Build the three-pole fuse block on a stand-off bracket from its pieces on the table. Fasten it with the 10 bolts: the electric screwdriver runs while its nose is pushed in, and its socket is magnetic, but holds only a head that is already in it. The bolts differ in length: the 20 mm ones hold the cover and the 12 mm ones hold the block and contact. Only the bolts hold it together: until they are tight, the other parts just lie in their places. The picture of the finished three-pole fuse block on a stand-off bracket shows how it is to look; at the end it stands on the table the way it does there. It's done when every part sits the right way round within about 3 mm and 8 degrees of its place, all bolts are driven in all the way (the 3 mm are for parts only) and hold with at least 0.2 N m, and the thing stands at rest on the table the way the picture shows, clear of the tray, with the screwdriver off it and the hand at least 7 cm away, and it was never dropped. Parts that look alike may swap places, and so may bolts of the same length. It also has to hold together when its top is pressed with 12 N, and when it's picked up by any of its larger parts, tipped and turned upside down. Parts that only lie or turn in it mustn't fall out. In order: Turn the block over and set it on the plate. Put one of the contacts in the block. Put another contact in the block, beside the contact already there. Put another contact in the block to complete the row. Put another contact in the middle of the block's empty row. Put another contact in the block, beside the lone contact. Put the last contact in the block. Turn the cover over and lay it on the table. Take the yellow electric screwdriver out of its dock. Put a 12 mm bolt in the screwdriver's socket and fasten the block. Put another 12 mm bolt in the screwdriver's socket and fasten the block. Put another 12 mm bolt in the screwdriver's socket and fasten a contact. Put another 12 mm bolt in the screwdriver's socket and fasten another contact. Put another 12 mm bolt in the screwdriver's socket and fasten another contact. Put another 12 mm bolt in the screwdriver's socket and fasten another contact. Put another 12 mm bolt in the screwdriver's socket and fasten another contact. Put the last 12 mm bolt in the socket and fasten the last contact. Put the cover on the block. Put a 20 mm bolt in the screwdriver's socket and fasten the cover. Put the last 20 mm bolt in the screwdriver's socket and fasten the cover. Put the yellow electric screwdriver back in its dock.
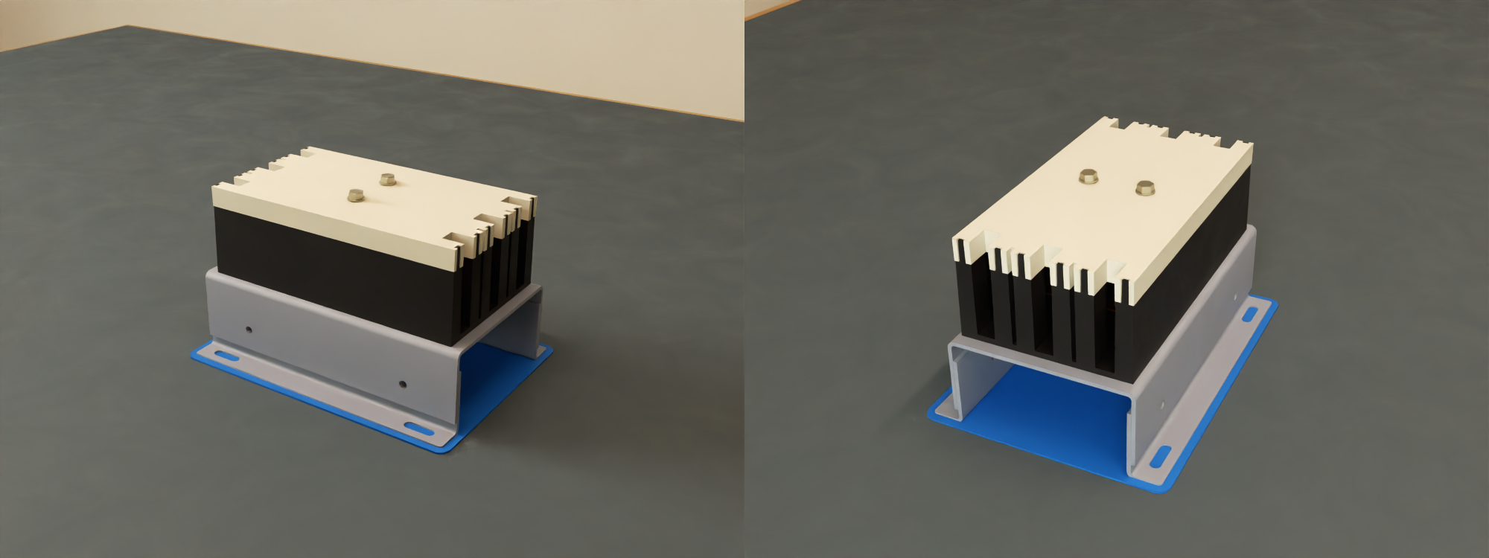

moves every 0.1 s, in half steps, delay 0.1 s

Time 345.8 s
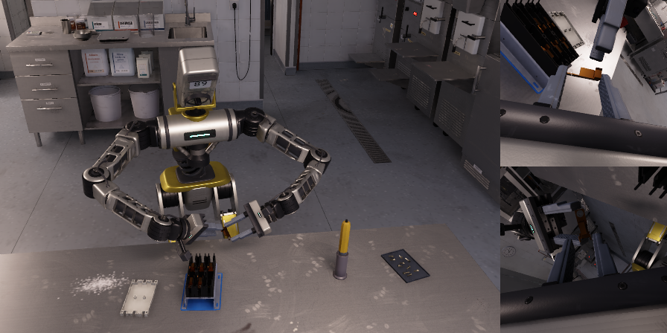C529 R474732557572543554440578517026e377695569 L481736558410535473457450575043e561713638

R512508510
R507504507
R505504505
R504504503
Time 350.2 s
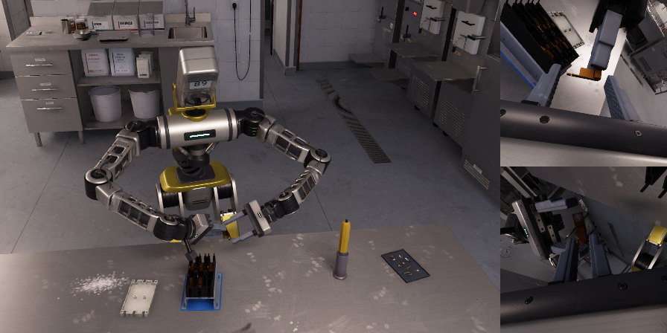C529 R476734559572543554440578516017e378696569 L481736558410535473457450576059e561713638

R477498461487504514500 L529488507
R476510441473508527500 L535486510
R479524425462512542500 L531488510
R481526417454514549500 L525492509
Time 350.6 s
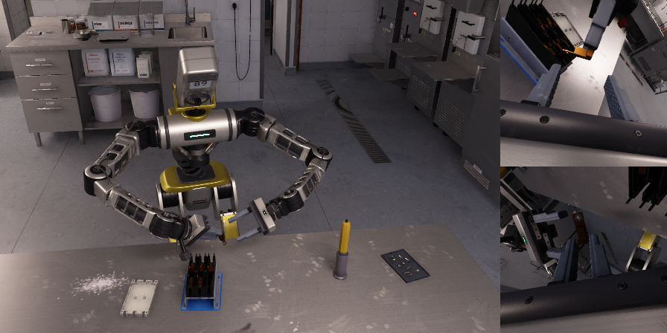C529 R472735549566561544429570509017e380688568 L486734560411535473457450576059e564711642

R479524417454514549500 L517492507
R480520423458512543500
R482520430463512538500 L502498500
R487528451475508526500
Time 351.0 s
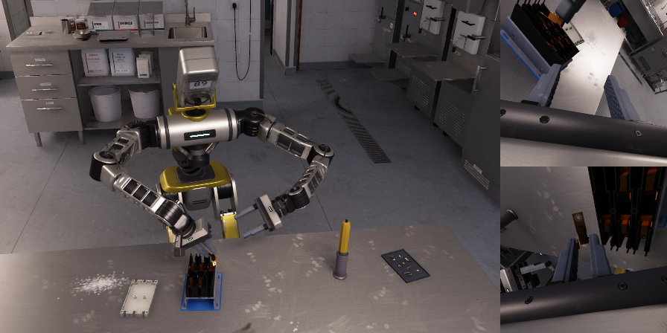C529 R468740532543589515410544498017e389677568 L489733561411535473457450576059e565711643

R491534472485504516500
R496534489
R500526498
hold
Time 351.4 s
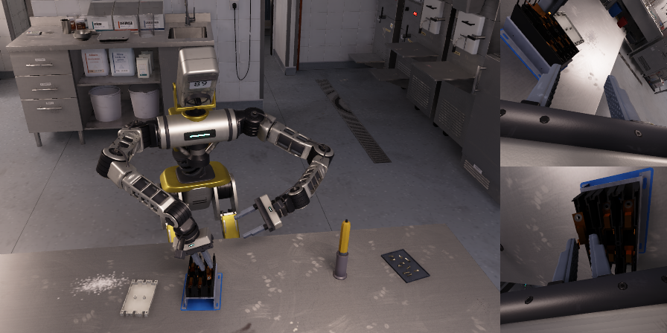C529 R466747527534594505406534497017e392678567 L489733561410535473457450576059e565711643

R500504500
hold
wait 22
R500502502
R500506502502500502500
